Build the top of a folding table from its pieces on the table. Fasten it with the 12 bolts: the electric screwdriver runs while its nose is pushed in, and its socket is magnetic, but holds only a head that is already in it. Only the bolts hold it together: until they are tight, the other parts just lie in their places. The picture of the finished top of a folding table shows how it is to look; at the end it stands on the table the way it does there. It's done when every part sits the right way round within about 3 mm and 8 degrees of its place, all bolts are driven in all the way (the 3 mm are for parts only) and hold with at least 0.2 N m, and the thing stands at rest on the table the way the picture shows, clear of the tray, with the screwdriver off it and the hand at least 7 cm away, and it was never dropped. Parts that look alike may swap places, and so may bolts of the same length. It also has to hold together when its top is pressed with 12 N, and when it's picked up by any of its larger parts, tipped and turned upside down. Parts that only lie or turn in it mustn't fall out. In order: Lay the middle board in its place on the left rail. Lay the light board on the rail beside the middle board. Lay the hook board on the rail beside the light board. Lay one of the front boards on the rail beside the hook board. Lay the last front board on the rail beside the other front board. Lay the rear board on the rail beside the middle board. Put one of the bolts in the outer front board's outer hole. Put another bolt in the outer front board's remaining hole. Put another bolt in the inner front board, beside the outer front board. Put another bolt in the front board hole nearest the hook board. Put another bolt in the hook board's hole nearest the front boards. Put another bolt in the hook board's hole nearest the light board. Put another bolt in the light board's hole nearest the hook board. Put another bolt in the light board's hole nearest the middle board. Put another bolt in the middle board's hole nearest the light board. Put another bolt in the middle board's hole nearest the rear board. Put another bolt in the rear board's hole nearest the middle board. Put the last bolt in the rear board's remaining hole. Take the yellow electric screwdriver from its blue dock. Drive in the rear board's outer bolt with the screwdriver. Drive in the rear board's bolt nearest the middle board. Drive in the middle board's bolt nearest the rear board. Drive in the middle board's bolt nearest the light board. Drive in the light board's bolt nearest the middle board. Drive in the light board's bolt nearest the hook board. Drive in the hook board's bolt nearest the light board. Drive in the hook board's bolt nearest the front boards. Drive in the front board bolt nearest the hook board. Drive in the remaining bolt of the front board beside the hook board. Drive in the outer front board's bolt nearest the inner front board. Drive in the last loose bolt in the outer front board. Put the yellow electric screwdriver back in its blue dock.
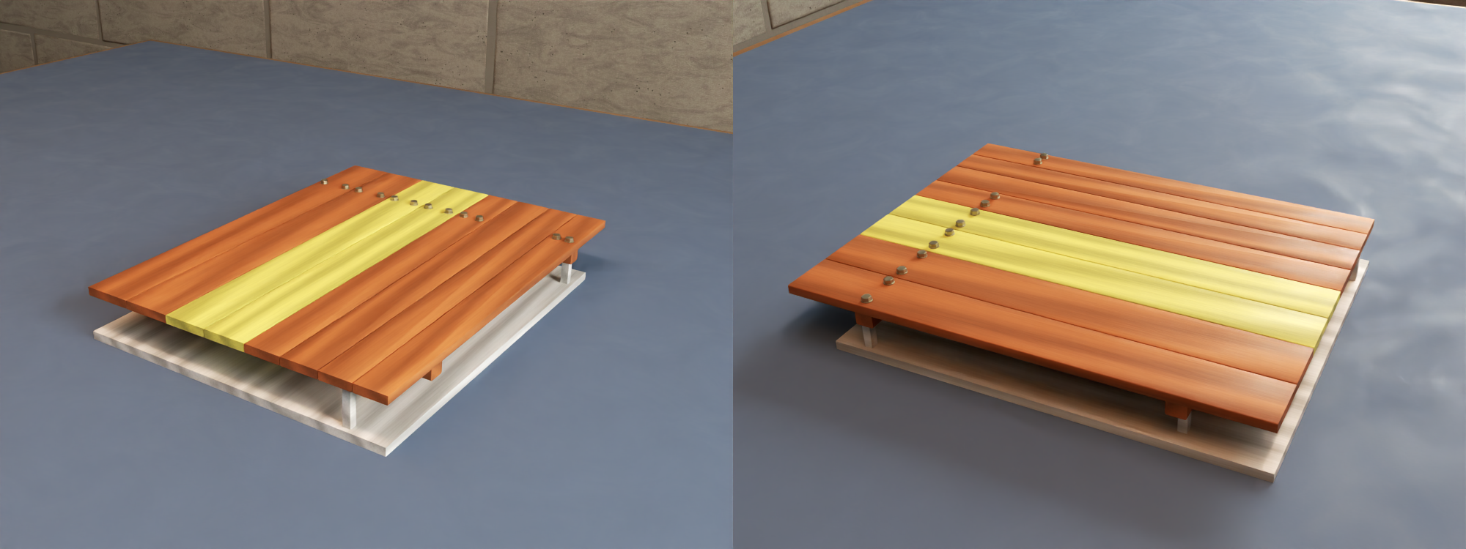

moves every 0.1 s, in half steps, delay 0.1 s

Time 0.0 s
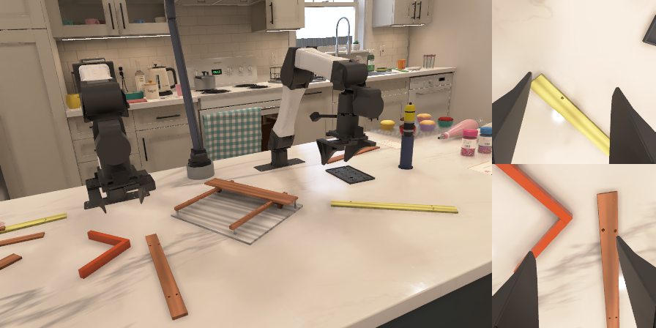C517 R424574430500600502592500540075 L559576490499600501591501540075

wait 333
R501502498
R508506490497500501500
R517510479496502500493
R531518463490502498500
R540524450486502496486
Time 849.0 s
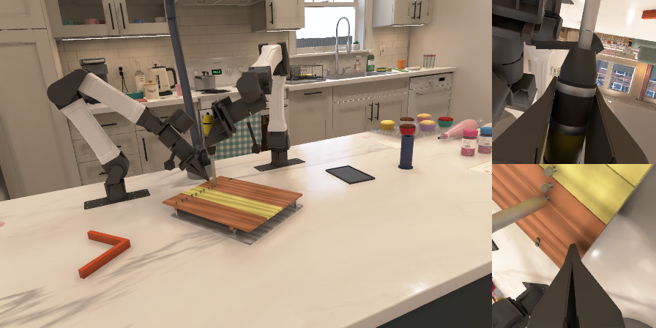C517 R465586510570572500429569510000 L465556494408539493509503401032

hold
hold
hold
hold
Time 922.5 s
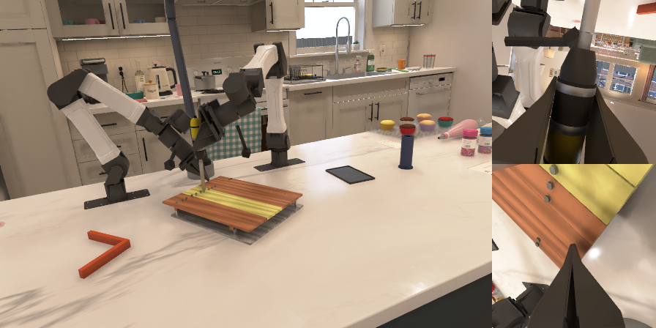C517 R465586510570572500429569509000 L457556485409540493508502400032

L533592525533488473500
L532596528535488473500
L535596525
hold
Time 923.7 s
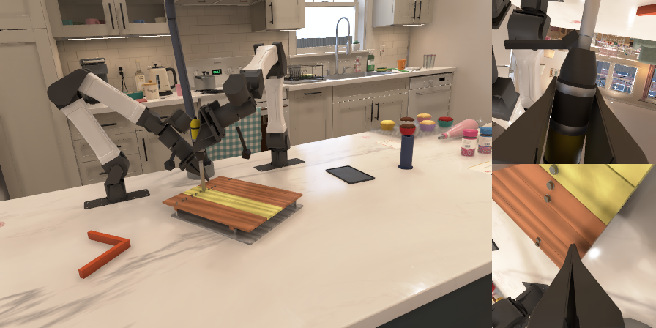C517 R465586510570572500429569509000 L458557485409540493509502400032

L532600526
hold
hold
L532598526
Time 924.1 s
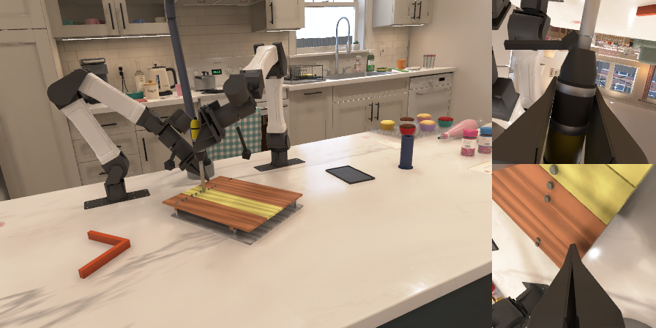C517 R465586510570572500429569509000 L458557485409540493508502400032

L532600526536488472500
L533602525
hold
L535600525
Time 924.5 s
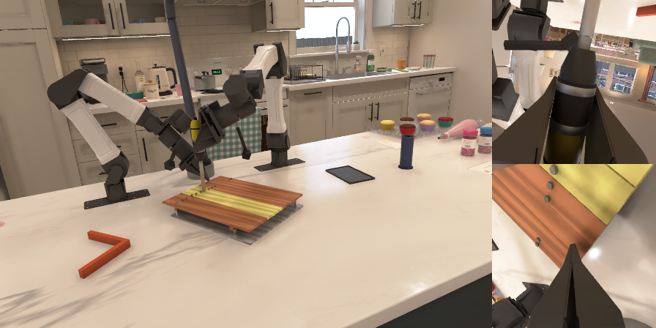C517 R465586510570572500429569509000 L457557485409540493508502400032

hold
L533600529
hold
hold
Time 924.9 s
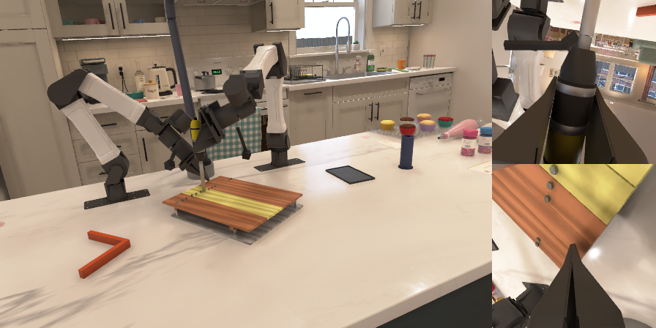C517 R465586510570572500429569509000 L458557485409540493509502400032

hold
L533602529
hold
hold
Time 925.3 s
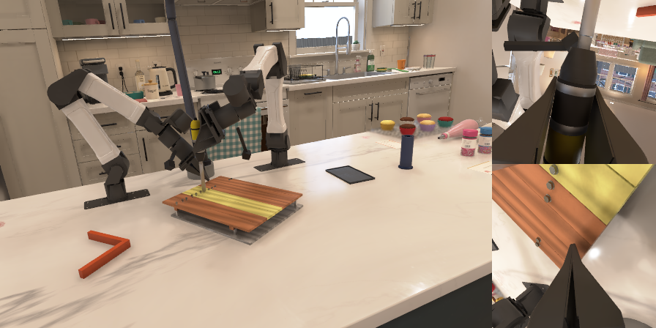C517 R465586510570572500429569509000 L458558485409540493508502400032

hold
L535602530
hold
L533602529
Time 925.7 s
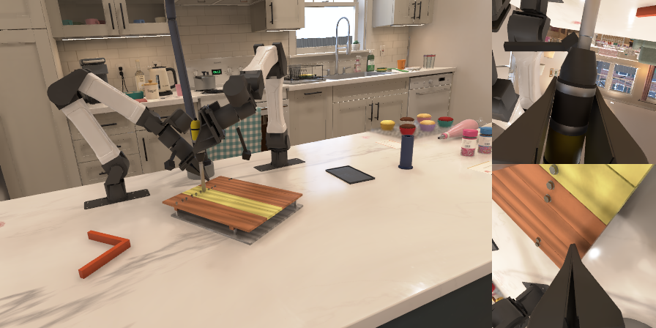C517 R465586510570572500429569509000 L458558485409540493509502400032

L534602527
L537602526
hold
hold
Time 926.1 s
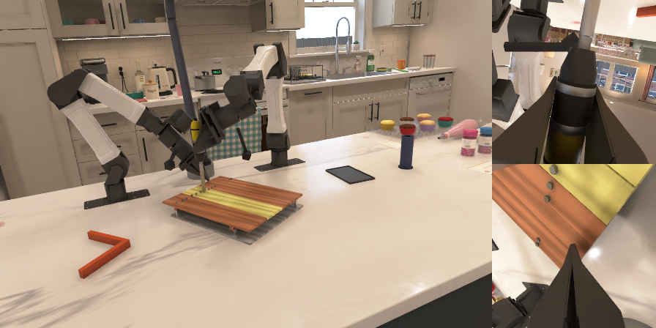C517 R465586510570572500429569509000 L458558485409540493508502400032

hold
hold
hold
hold
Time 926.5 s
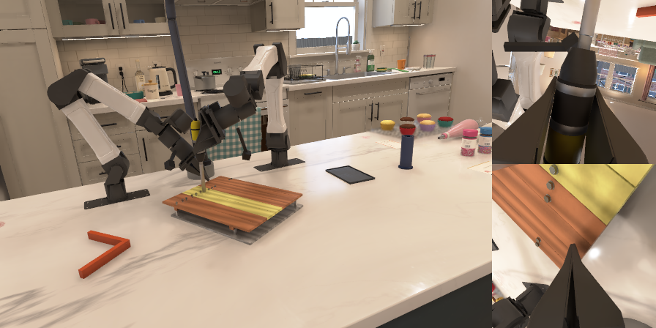C517 R465586510570572500429569509000 L458558485409540493509502400032

hold
hold
hold
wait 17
L533596525533488473500
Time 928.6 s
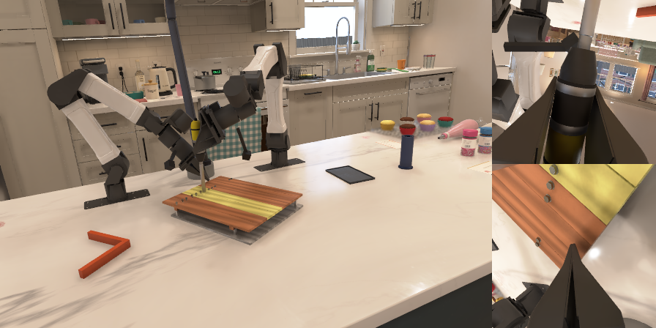C517 R465586510570572500429569509000 L458558485409540493508502400032

L529588523530490476500
L527576518526490478500
L522562514523492481500
L515548511517494485500
L513534505511494489500
L511518500508496492500
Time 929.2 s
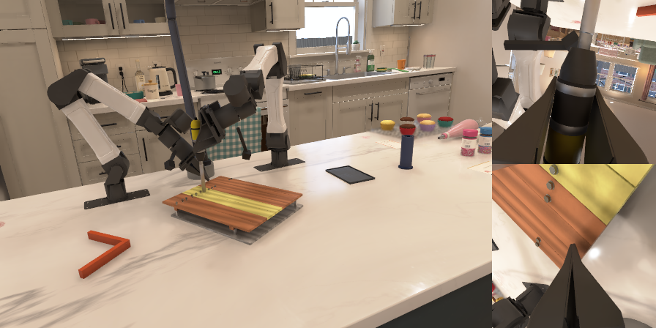C517 R465586510570572500429569509000 L457557485408539494508502400032

L508502497502496496500
L500490496497500501500
L496474494492502503500
L492460492488504508500
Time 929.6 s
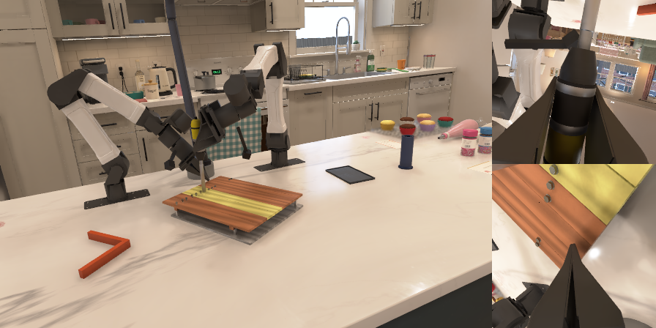C517 R465586510570572500429569509000 L458556485408539493508501400032

L491446490485504511500
L487432490479506515500
L485422489475508518500
L483416489473508519500
L483412489
L484412487473508519500
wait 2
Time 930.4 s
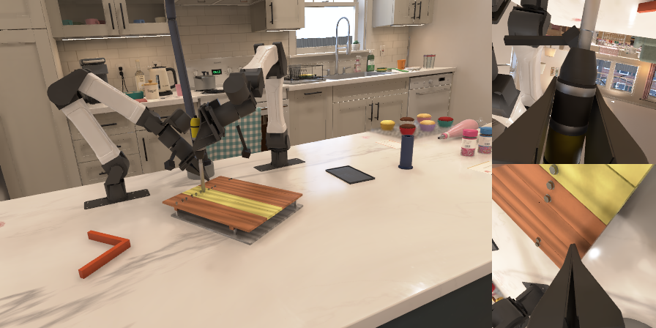C517 R465586510570572500429569509000 L457554485407537493507500400032

hold
hold
hold
hold
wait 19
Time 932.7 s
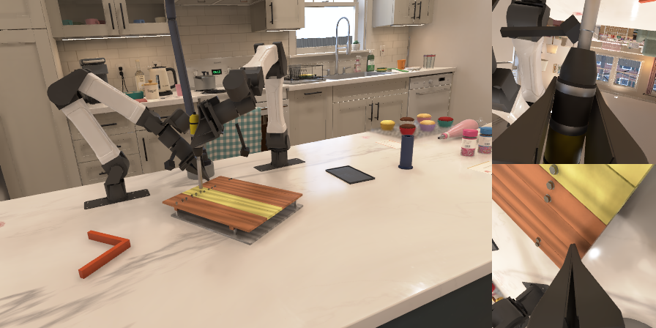C517 R465586510570572500429569509000 L457552484407536493507498400032

hold
hold
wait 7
L489442495482506512500
L485446494485506511500
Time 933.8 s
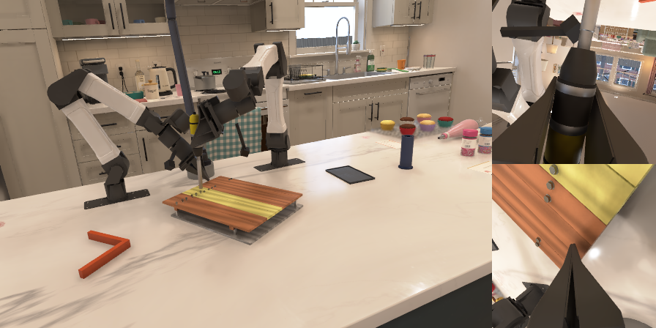C517 R465586510570572500429569509000 L456552484407536493507498400032

L486452492490504509500
L484464491496502505500
L487478490499500502500
L489488489
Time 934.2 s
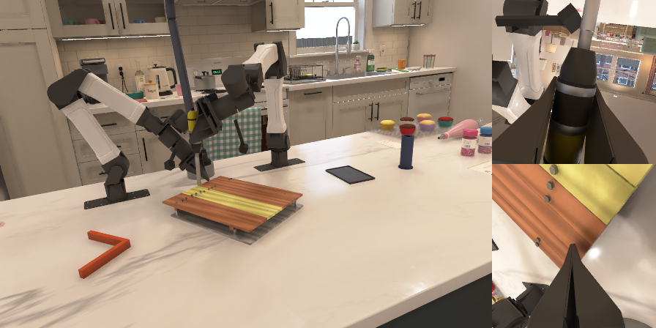C517 R465586510570572500429569509000 L455550483407536493507499400032

L490488492496502505500
L489484495
hold
L493476497
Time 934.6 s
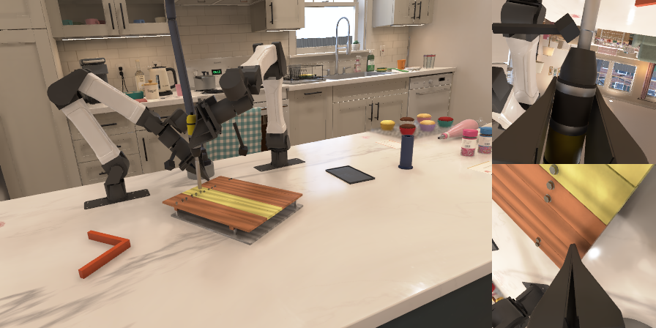C517 R465586510570572500429569509000 L455552482408538493508502400032

hold
L490476498
hold
hold
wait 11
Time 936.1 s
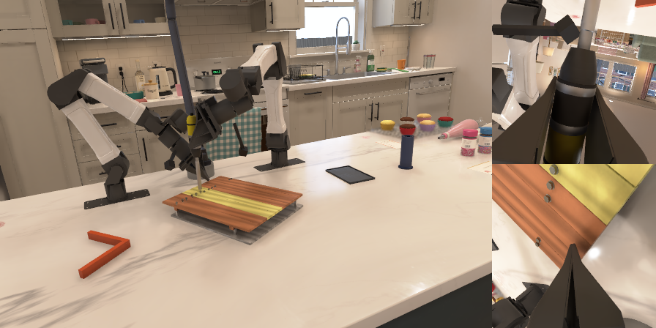C517 R465586510570572500429569509000 L455553482408538493508502400032

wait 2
L493474495
L494474493
L493476495
L493480495
L495488496493504506500
L499502497498502504500
L500504500499500502500
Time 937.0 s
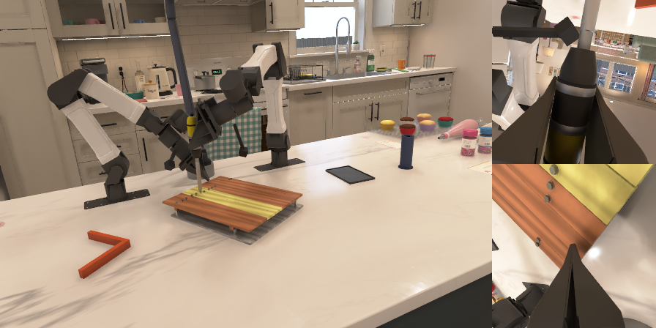C517 R465586510570572500429569509000 L456554482408539493509502400032

L500500504499500502500
L502502505500500500500
L498504504
L496506500501498498500
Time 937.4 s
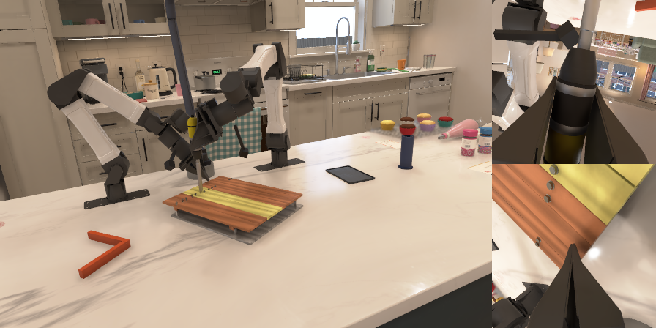C517 R465586510570572500429569509000 L456554483408539493508503400032

L494508498
L495508496
L500508494503500499500
L503508493
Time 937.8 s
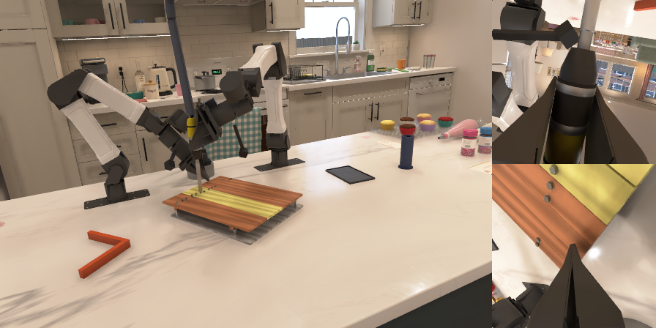C517 R465586510570572500429569509000 L455554482408539493509502400032

L503508497
L506506500
L508504501
L507504505501500498500
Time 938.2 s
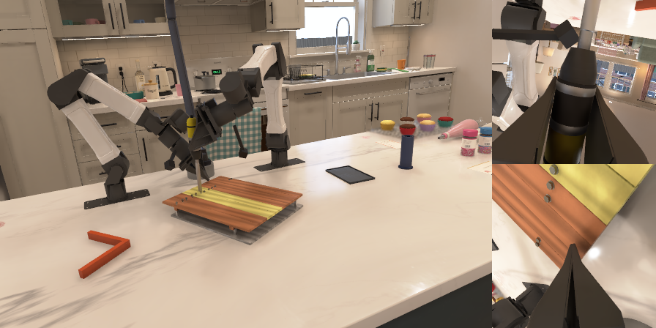C517 R465586510570572500429569509000 L456554482408538493509503400032

L503504508
L500508506501498498500
L500510500
L503518499504498495500
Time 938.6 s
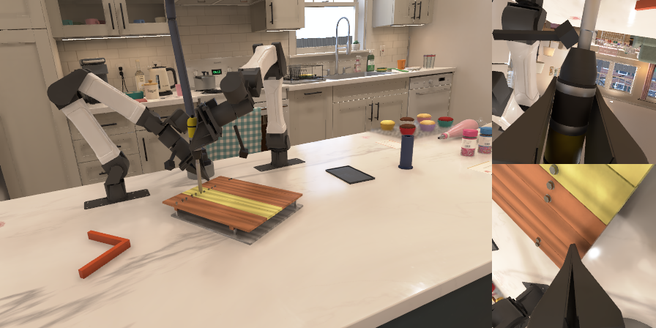C517 R465586510570572500429569509000 L455554483408538493508502400032

L506528500508498492500
L509534504510496491500
L508540508513496490500
L510542508514496488500
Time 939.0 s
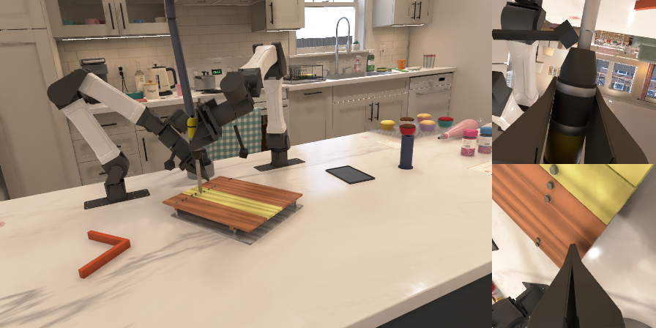C517 R465586510570572500429569509000 L456555482408539493509503400032

hold
hold
hold
L510542506
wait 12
L510536506513496490500
L508528506509498493500
L502514505504500495500
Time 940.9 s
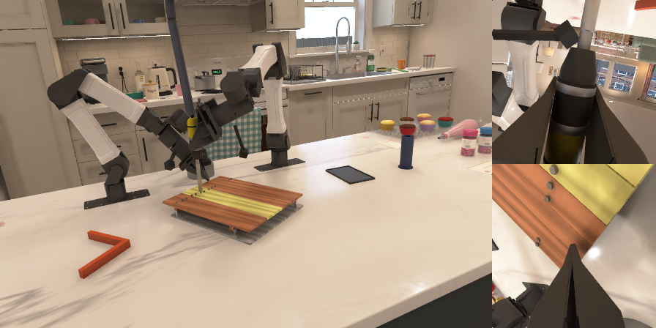C517 R465586510570572500429569509000 L456554482408539493509502400032

L498500504500500500500
L498490499497500501500
L494480500494502504500
L493478497
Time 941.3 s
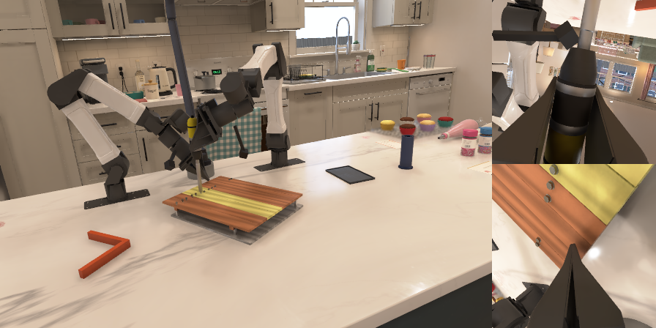C517 R465586510570572500429569509000 L455554483408538493508502400032

L492476494
L495478491
L498480490493502506500
L497480492
